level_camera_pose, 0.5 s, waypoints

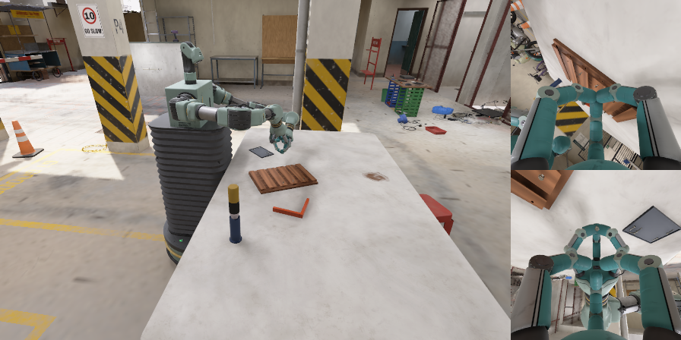R 147 556 1414, 25 82 51, -59 -29 75, 13, tips 0 -15 133, 12 7 132, -13 8 132. L 144 630 1412, -33 66 -68, 29 75 59, 0, tips 0 8 131, 7 -3 131, -8 -4 131. Base. Camera 702, 0 47 88, 100 0 0
R537639603525582551441471575013t500500500i500500500m500500500 L536658603467566432529575559000t500500500i500500500m500500500 B500500500

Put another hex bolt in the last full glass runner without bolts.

R534650601 Lt500498499i497501499m502501499
